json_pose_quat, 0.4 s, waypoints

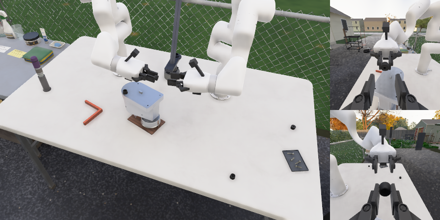R 440 47 332, 0 99 -15, 100 0 0, 21. L 435 154 339, 5 -100 -8, -100 -5 0, 40. Camera 1255 409 1010, -66 -24 -71, -34 94 0
{"right": {"position": [0.440, 0.047, 0.332], "rotation": [0.463, -0.535, -0.537, -0.460], "gripper": 0.021}, "left": {"position": [0.435, 0.154, 0.339], "rotation": [0.468, 0.532, -0.505, 0.494], "gripper": 0.040}}

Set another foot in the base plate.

{"right": {"position": [0.457, 0.044, 0.321], "rotation": [0.314, -0.633, -0.635, -0.314], "gripper": 0.000}, "left": {"position": [0.409, 0.224, 0.336], "rotation": [0.382, 0.618, -0.509, 0.462]}}
